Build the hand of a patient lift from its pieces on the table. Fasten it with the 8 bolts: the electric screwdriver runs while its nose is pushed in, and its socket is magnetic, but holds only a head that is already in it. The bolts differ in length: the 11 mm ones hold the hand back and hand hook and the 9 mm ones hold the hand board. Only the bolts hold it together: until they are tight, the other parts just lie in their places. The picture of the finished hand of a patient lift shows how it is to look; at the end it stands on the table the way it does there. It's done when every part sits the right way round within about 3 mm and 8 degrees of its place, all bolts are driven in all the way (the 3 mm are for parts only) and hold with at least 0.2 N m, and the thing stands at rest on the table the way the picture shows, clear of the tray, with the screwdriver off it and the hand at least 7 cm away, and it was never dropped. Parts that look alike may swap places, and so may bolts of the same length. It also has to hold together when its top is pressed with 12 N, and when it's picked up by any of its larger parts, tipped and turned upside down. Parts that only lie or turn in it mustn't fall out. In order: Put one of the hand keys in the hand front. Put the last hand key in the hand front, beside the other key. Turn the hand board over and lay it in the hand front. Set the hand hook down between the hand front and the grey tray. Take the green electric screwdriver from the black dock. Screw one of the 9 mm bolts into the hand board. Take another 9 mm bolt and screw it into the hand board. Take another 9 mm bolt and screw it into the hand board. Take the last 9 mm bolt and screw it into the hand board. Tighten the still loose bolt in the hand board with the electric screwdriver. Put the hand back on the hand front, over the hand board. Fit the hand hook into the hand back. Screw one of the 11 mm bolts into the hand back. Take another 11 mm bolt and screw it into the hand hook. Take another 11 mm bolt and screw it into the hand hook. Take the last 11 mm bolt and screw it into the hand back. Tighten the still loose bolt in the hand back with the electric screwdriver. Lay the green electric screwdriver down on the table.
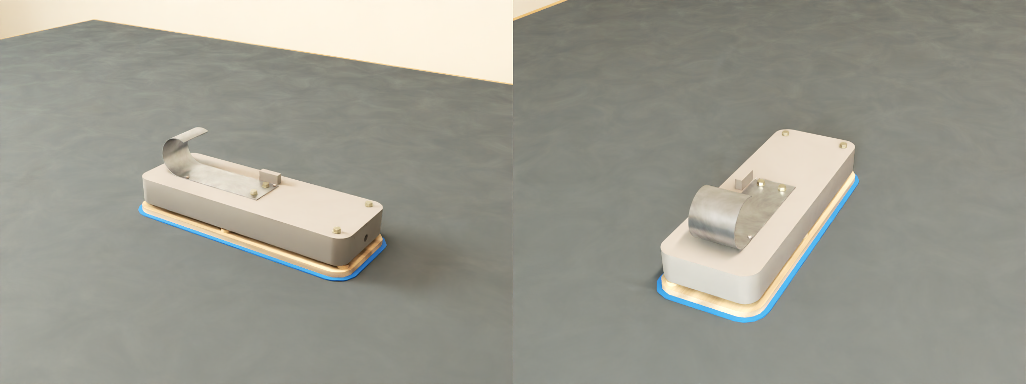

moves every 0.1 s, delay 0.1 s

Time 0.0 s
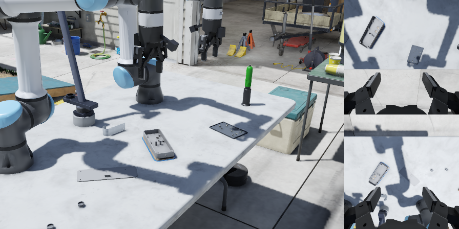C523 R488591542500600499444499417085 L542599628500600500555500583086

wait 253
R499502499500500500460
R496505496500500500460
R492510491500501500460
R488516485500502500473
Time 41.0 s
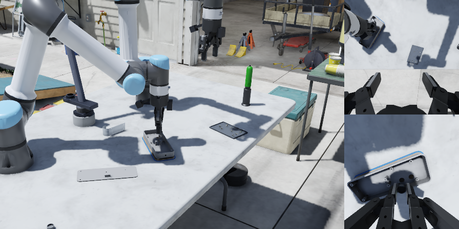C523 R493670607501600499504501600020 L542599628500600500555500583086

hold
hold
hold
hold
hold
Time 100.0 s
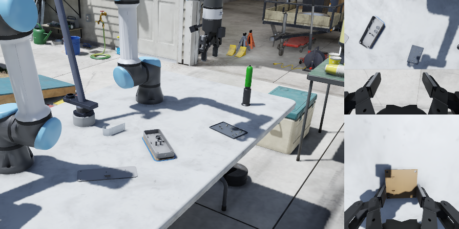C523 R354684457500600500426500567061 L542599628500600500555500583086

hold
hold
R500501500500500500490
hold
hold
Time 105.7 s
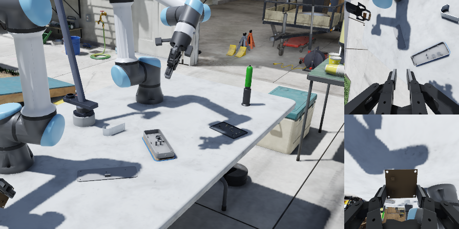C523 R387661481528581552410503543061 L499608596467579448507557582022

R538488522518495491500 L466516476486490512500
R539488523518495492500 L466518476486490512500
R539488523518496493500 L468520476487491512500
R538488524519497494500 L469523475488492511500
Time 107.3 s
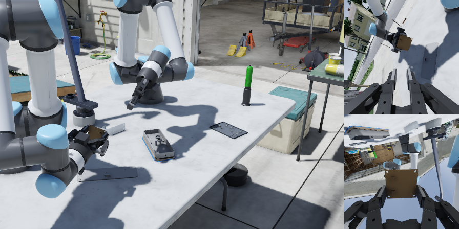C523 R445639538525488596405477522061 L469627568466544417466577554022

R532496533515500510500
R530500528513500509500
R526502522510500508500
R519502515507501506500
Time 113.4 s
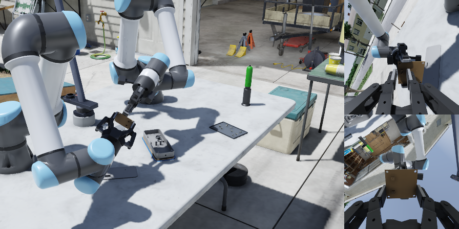C523 R464637557529466589412454511061 L465632560461542418467577555022

L499501498
hold
hold
hold
L500500500500500500478
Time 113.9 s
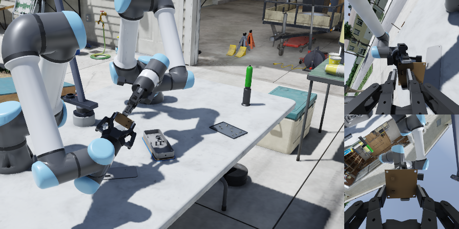C523 R464637557529466589412454511061 L464632559461542418467577555022

hold
hold
hold
hold
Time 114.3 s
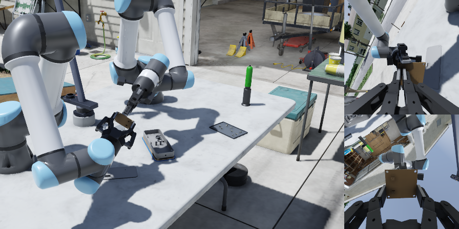C523 R464637557529466589412454511061 L464632559461542418467577555004

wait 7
R500500500500500500516
hold
hold
hold
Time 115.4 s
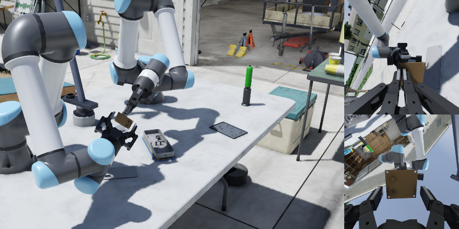C523 R464637557529466589412454511077 L464632559461542418467577555004

hold
R499501498
R498502495
R496504489
R494507483
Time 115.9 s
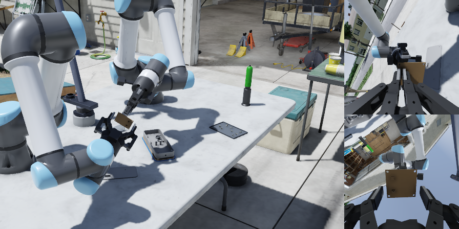C523 R463637556529466589412454511077 L464632559461542418467577555004

R493509479
R492508478
R493506482
R496505488
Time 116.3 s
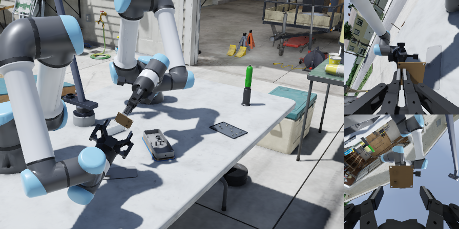C523 R460641547529466589412454511077 L464632559461542418467577555004

R498503494
hold
R500500499
hold
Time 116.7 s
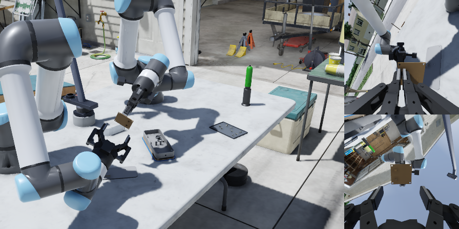C523 R459642544529466589412454511077 L464632559461542418467577555004

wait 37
L500501501501500500500
L502502503502500499500
L504504507504499498500
L507506511508498497500
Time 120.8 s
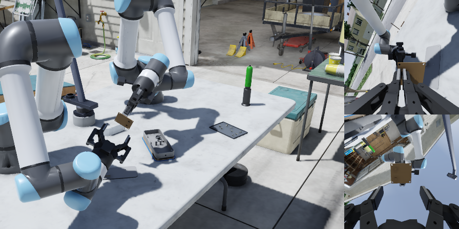C523 R459642544529466589412454511077 L465633560462543419468576556004

L509508516511498496500
L512512521514498495500
L514514524517497494500
L513515525518497494500
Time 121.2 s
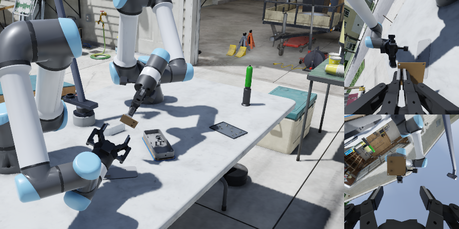C523 R459642544529466589412454511077 L468636567466557425470569566004

L513516525518497494500
L513517524517497493500
L513517523517497493500
L513518523518497494500
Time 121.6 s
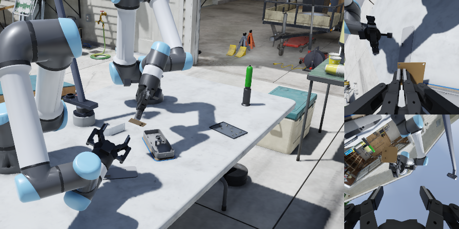C523 R459642544529466589412454511077 L474644578475576440472553580004

L513519523518498494500
L512520523517498493500
L512520522517497493500
L512520521517497494500
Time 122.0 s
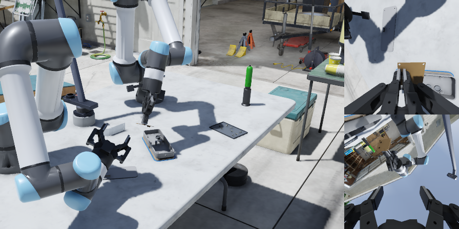C523 R459642544529466589412454511077 L480652588484591461473533590004

L512522521517497494500
L511522520517497494500
L510521518515497494500
L509520515513498495500
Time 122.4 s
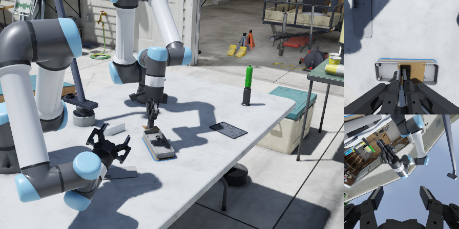C523 R459642544529466589412454511077 L485662598493599485470513595004

L507517511510499496500
L504513507506499497500
L502508504503499498500
L500504502
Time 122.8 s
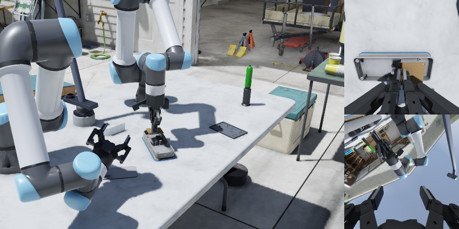C523 R459642544529466589412454511077 L488669603499600500469500595004

hold
hold
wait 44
L500501500
L500503499
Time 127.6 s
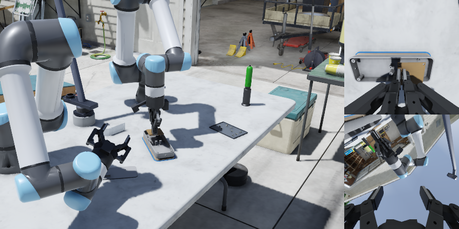C523 R459642544529466589412454511077 L488670604500600500468499595004

L501506500
L501508500
L500510500
L500511500
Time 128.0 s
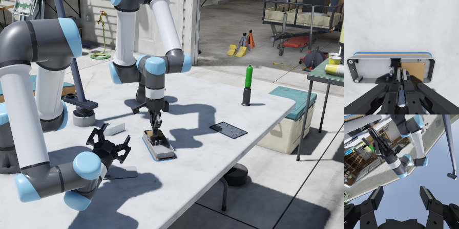C523 R459642544529466589412454511077 L488672603499600501468499595004

L500509500
L500507499
L500505500
L500503500
